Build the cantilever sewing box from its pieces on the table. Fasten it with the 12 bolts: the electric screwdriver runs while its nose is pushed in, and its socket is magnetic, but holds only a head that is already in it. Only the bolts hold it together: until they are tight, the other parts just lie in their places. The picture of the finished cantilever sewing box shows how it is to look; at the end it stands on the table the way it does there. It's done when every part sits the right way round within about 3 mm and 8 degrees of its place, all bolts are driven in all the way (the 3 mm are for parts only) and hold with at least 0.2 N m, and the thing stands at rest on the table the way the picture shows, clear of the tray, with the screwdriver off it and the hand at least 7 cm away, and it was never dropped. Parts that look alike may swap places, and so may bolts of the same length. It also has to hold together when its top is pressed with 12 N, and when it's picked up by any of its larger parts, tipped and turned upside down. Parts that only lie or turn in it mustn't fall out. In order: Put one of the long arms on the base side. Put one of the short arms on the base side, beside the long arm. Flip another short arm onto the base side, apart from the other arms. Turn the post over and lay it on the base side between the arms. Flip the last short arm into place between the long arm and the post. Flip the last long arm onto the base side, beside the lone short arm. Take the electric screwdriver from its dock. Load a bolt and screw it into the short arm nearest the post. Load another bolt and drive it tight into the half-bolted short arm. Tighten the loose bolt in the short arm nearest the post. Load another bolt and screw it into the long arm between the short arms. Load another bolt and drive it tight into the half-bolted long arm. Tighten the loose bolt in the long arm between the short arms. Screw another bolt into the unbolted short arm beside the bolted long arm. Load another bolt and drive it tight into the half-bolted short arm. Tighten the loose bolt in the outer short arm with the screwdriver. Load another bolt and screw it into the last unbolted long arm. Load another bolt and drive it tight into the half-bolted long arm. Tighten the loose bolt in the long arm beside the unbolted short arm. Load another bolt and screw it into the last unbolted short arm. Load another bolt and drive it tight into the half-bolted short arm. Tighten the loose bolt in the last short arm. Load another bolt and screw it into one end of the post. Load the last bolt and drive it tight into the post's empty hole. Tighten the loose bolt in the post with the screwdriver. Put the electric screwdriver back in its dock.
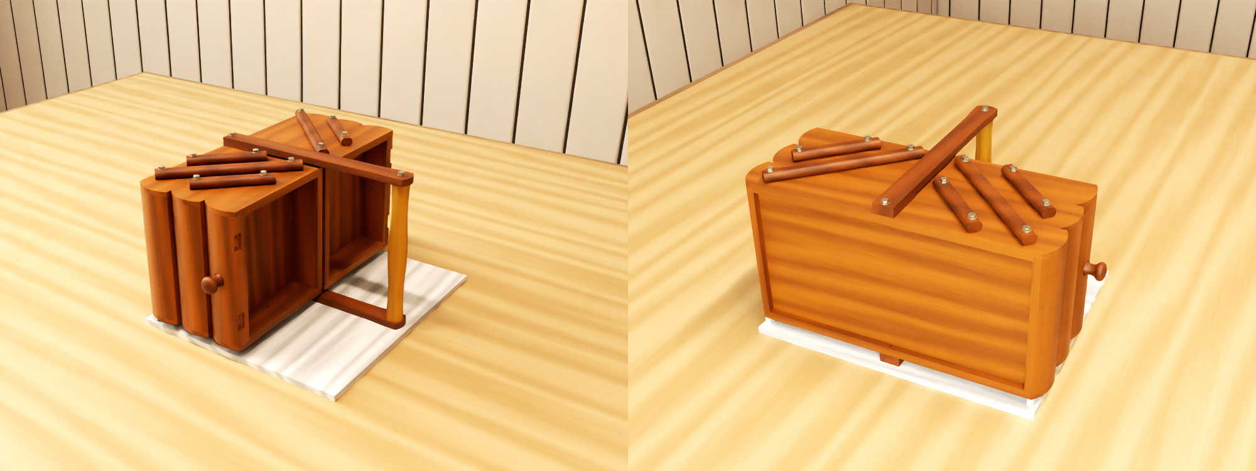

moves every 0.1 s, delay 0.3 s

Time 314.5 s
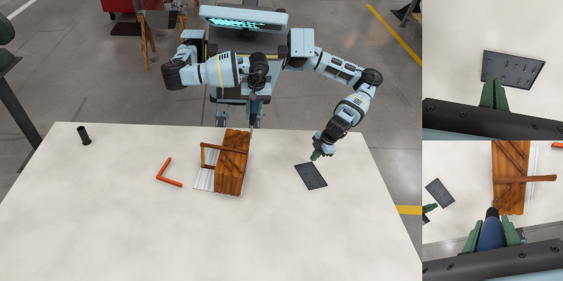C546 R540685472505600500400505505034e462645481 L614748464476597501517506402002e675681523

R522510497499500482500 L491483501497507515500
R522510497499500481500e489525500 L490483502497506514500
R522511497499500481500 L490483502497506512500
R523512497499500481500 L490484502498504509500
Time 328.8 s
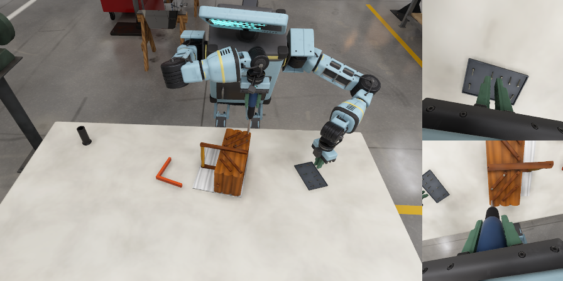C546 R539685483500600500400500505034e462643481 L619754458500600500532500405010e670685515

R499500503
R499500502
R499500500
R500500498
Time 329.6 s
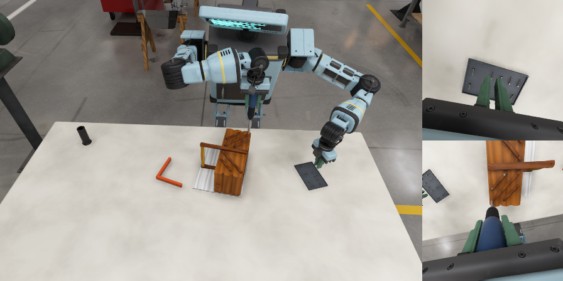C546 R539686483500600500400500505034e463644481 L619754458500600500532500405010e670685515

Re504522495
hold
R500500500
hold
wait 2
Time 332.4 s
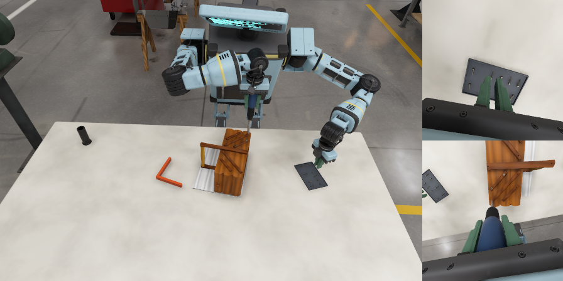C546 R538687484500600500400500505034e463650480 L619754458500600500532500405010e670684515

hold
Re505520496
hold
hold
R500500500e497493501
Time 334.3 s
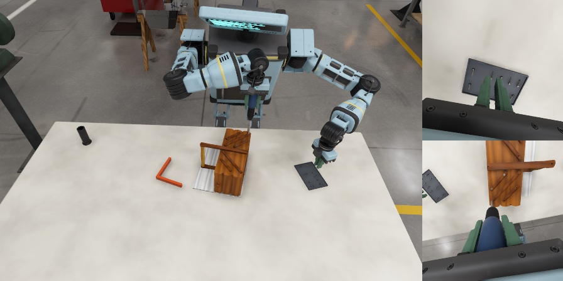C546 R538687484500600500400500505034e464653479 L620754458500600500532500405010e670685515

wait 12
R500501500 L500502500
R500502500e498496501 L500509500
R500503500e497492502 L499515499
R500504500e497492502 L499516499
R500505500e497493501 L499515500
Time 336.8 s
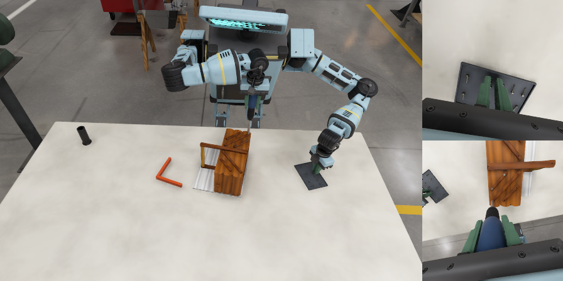C546 R538688484500600500400500505034e463646480 L619764458500600500532500405010e668688514

hold
hold
R500504500
hold
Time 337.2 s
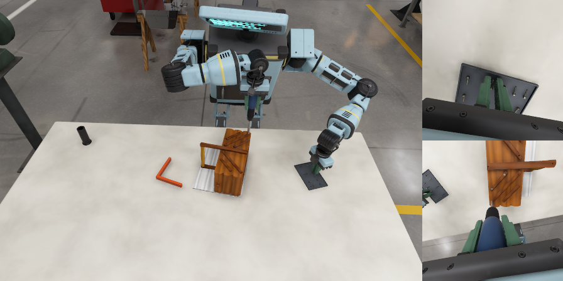C546 R538688484500600500400500505034e462647480 L619765458500600500532500405010e668689514

hold
hold
hold
hold
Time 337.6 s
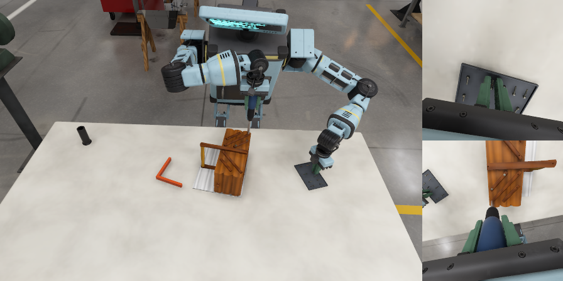C546 R538688484500600500400500505034e462647480 L619765458500600500532500405010e668689514

hold
hold
hold
hold
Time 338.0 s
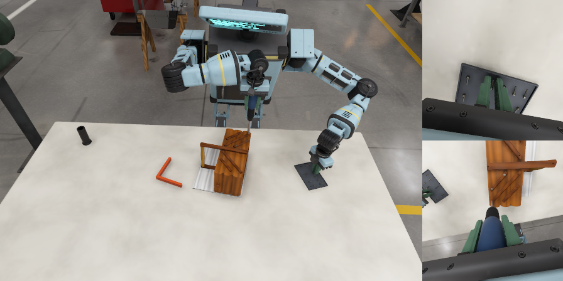C546 R538688484500600500400500505034e462647480 L619765458500600500532500405010e668689514

hold
R500503500
hold
hold
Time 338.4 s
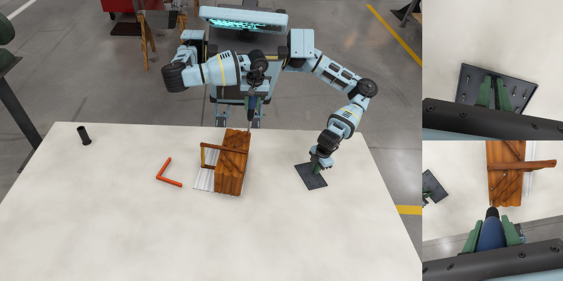C546 R538688484500600500400500505034e462647480 L619765458500600500532500405010e668689514

hold
hold
hold
R500501500
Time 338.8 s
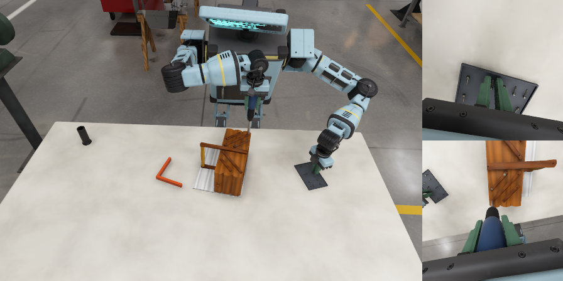C546 R538688484500600500400500505034e462647480 L619765458500600500532500405010e668689514

R500498500e499496501 L499501499
R500495500
R500492500
R500490501 L500501500
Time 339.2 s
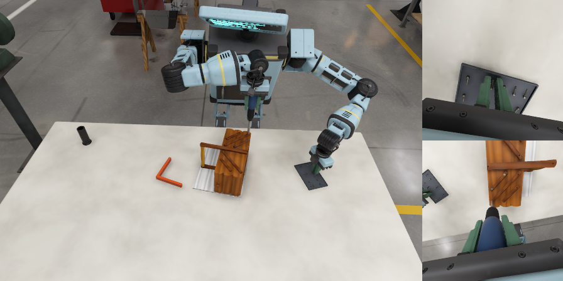C546 R538688484500600500400500505034e462647480 L619765458500600500532500405010e668689514

R500494501
hold
L500501500500500500490
hold
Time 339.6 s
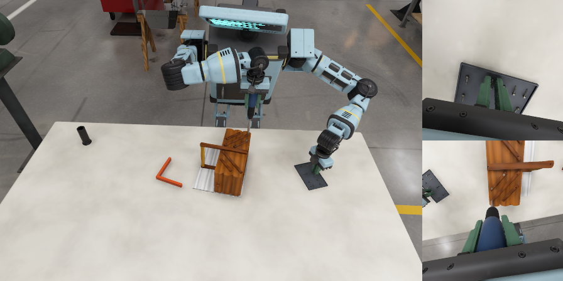C546 R538685484500600500400500505034e463645481 L619765458500600500532500405010e668689514

hold
hold
hold
hold
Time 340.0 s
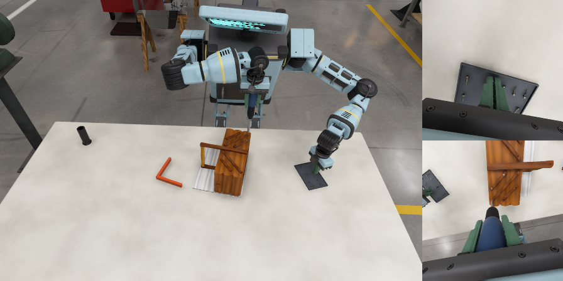C546 R538685484500600500400500505034e463645481 L619765458500600500532500405002e668689514

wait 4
L500500500
L500498500
L500495500
L500490500
L500487500
L500491500
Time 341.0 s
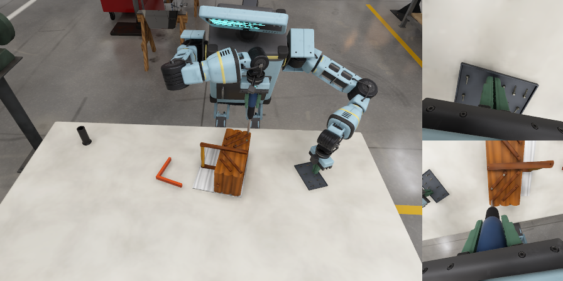C546 R538685484500600500400500505034e463645481 L619764458500600500532500405002e668689514

hold
hold
hold
hold
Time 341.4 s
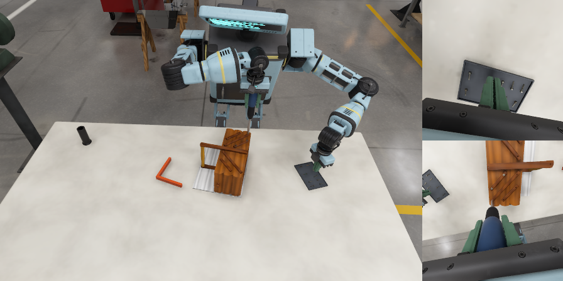C546 R538685484500600500400500505034e463645481 L619761458500600500532500405002e669687515

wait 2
R500497500 L500496501
R500495500 L499488502500501501500
R500492500 L497482502500503504500
R500490500 L494479504500506510500
R503490499 L492480505500508514500
R508490496500500498500 L491482506500508515500
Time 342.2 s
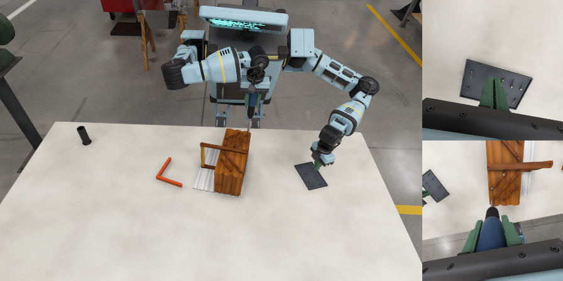C546 R538684484500600500400500505034e463644481 L619757458499600500531500405002e669687515

R515496491500500494500 L492484506500508514500
R522506486499500488500 L492484505499508515500
R525514485499500484500 L491485504498508515500
R524516486499501481500 L491485505498508515500
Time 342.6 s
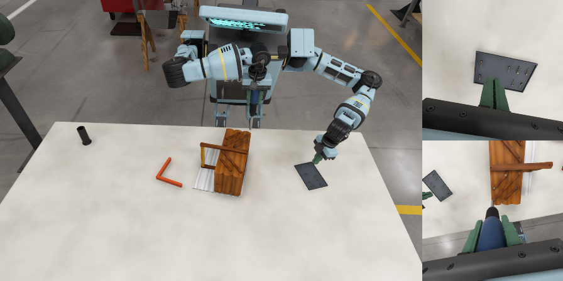C546 R541680482502600500400502505034e464643481 L615749461479598501520505402002e673683520

R522515488499500481500 L490485506497508515500
R521513490499500481500 L490484506497507515500
R521513490499500481500e487527500 L489483506497507514500
R521513490499500481500 L488483505497506513500
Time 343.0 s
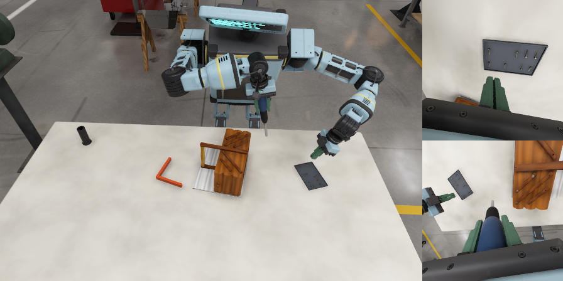C546 R551686476526597499404526505034e463651479 L611742463459591502506505400002e676680525

R521514490499500481500 L489484504498504510500
R522516490499500481500 L490487503499502505500
R522517491499500483500 L493491502
R520515492499500487500
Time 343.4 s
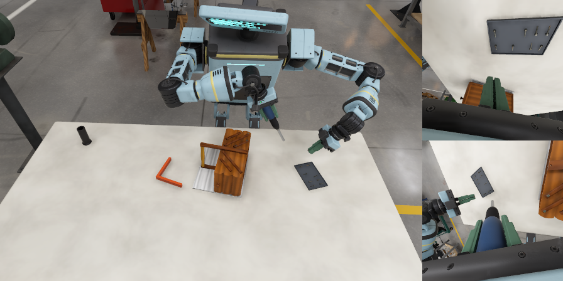C546 R560692472552586497415552505034e458663479 L607735465442581503496500400002e677677529

R517513495499500491500
R513511497 L500500500
R509508499
R504503500
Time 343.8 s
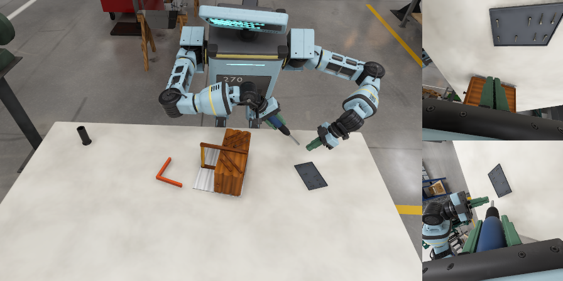C546 R569699468569572496428569504034e457677480 L604732466440580503495500400002e678677529

hold
hold
hold
hold
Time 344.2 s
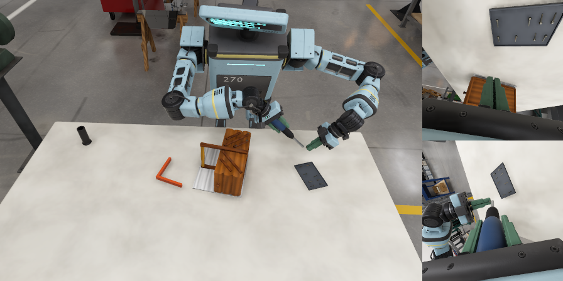C546 R572702467571571496429571504034e459681481 L604732466440580503495500400002e678677529

R500499500
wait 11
L498501500
L496501500
L494501500
L493501499
L494500499
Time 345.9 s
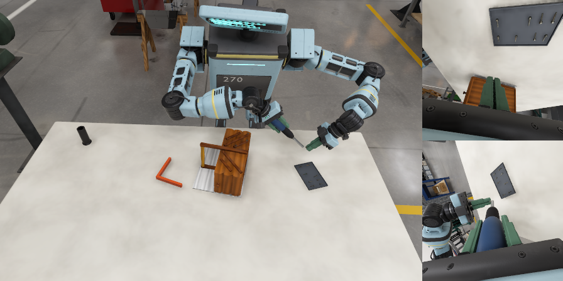C546 R572702467571571496429571504034e459681481 L604732466440580503495500400002e678677529

L496498500
L497497500
L498497500
L497497500
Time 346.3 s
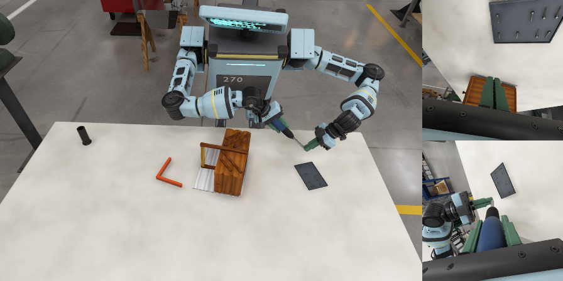C546 R572702467571571496429571504034e459681481 L601732465440580503495500400002e677678528

L497497500
L496496500
L495495501
L495495501
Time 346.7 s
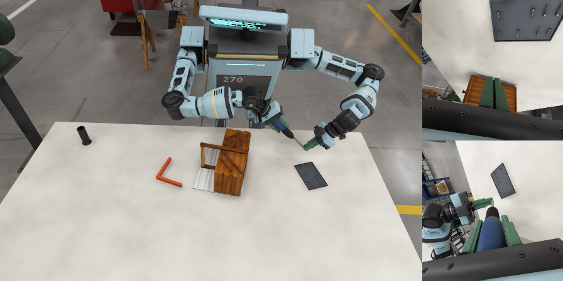C546 R572702467570571496429571504034e459681481 L600731465440580503495500400002e677678527

L495495500
L495495500
hold
L499500500
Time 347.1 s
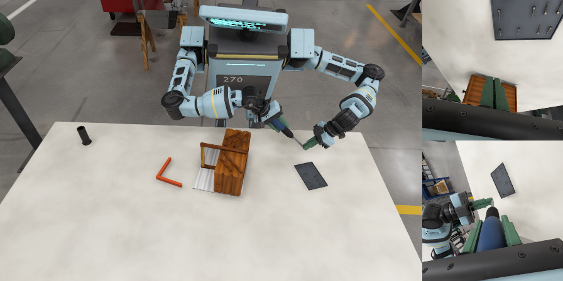C546 R572702467570571496429571503034e459680481 L600730466441581503495500400002e677678527

L502503500
L502503500
L501501500
hold
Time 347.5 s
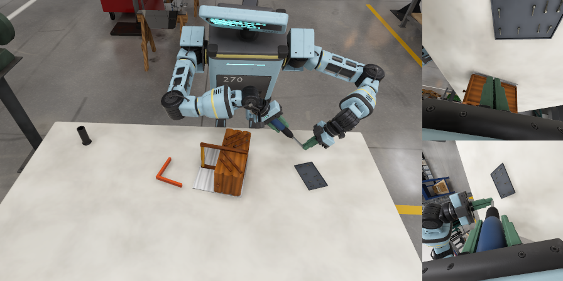C546 R572702467570571496429571503034e459680481 L599730465441580503495500400001e677678527

hold
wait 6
L499500500500500500515
L499500500500500500510
hold
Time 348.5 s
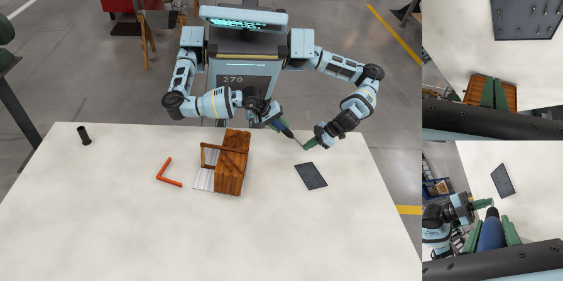C546 R572702467570571496429571504034e459681481 L600731465440580503495500400001e677678527

hold
hold
hold
hold
hold
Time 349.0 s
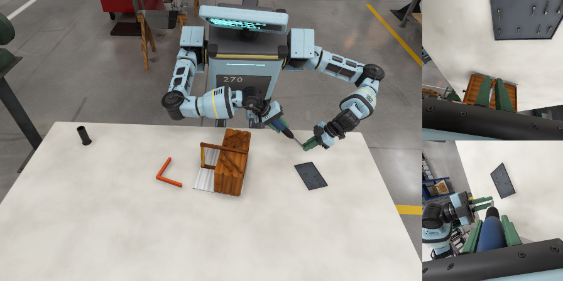C546 R572702467570571496429571504034e459681481 L600731465440580503495500400011e677678527

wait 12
L502499500
L505497500
R495495500 L510499497500500499500
R488488500 L515503492501499497500
R479481500501500503500e486483499 L515509487502496493500
R472477501501500508500 L512515483503494488503e494504484
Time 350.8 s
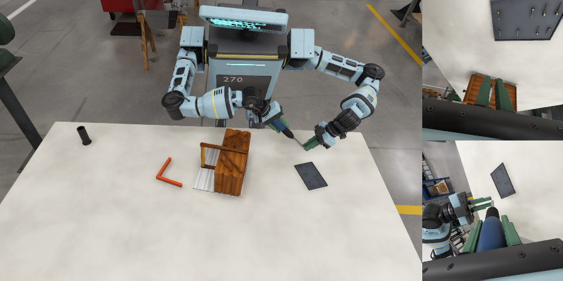C546 R572702467570571496429571504034e459681481 L601730465440580503495500400011e677678527

R466475501500500512500 L508517483504492484500
R461475501500500515500 L507515484504491483500
R460476500501500517500 L506516486503491484496
R461479499501500518500 L505515486502491484500
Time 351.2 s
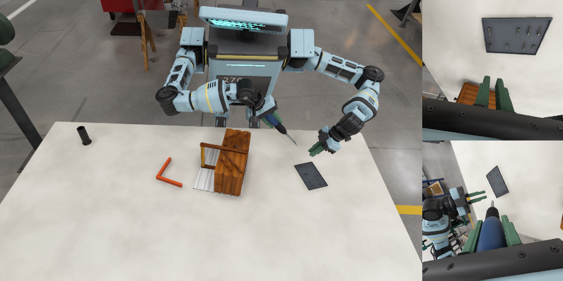C546 R562694468565576497424565504034e454675480 L607735459451587503502504400014e676679524

R462480499501500518500 L505515486502491484500
R462481499501500518500 L505514485502491484500
R461481499501500518500e494471506 L505515485501491484500
R459481499501500517500 L505518484500491484500
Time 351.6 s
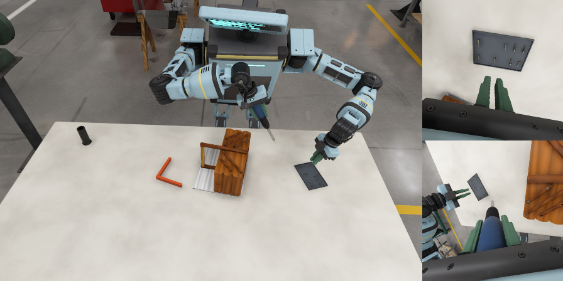C546 R545685468543590498410543505034e450661481 L609741453473596502517506402010e671682515

R459483498500500516500 L504520486499492487500
R461488498501500515500e490480508 L502521490499495492500
R466493498501501512500e487478510 L502514495
R472499499500500509500 L501506498500499499500
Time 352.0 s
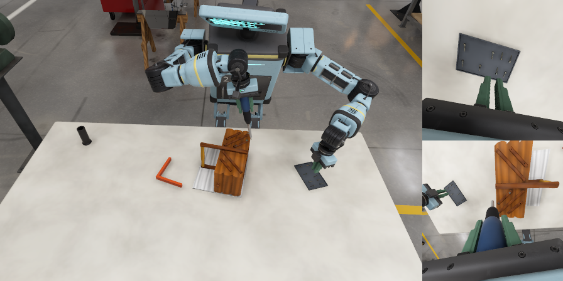C546 R528677467519598499402519505034e447649483 L612749446495600501531502405010e664685506

R480507500500500506500 L500501500
R488512499500500504500e493502502
R494513499
R498510500
